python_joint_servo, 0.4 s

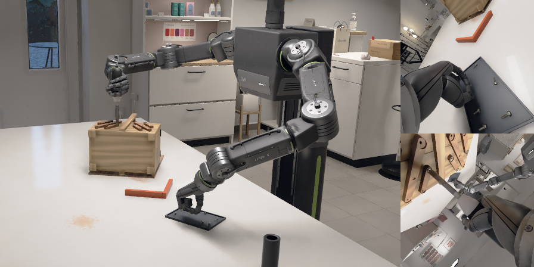R joints 60 61 -64 89 -33 51 8, 582 -191 289, 78 60 -18, -62 76 -19, 0, tips 14 41 101, 18 47 104, 5 28 97, -11 39 103, -23 39 91. L joints 43 57 -69 81 100 -41 -54, 507 278 16, 0 0 -100, -51 86 0, 0, tips 15 -34 90, 17 -45 91, 6 -37 53, -8 -36 47, -18 -35 43. Torso joints 744. Base. Camera 1152 1484 622, -47 -84 -26, -88 48 4
right.servo_j([1.047, 1.057, -1.124, 1.553, -0.570, 0.886, 0.142])
right.gripper.move(0.000)
right.move_thumb(0.014, 0.041, 0.101)
right.move_index(0.018, 0.047, 0.104)
right.move_middle(0.005, 0.028, 0.097)
right.move_ring(-0.011, 0.039, 0.103)
right.move_little(-0.023, 0.039, 0.091)
left.servo_j([0.759, 0.988, -1.199, 1.417, 1.742, -0.709, -0.951])
left.gripper.move(0.000)
left.move_thumb(0.015, -0.034, 0.090)
left.move_index(0.017, -0.045, 0.091)
left.move_middle(0.006, -0.037, 0.053)
left.move_ring(-0.008, -0.036, 0.047)
left.move_little(-0.018, -0.035, 0.043)
torso.move(0.744)
base.move(0.000, 0.000, 0.000)

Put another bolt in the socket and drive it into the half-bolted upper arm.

right.servo_j([1.051, 1.059, -1.126, 1.555, -0.574, 0.886, 0.150])
right.move_thumb(0.016, 0.055, 0.094)
right.move_index(0.017, 0.035, 0.100)
right.move_middle(0.005, 0.027, 0.096)
right.move_little(-0.022, 0.037, 0.090)
left.servo_j([0.686, 1.118, -1.240, 1.686, 1.607, -0.603, -0.760])
left.move_thumb(0.015, -0.039, 0.087)
left.move_index(0.017, -0.040, 0.089)
left.move_middle(0.006, -0.037, 0.054)
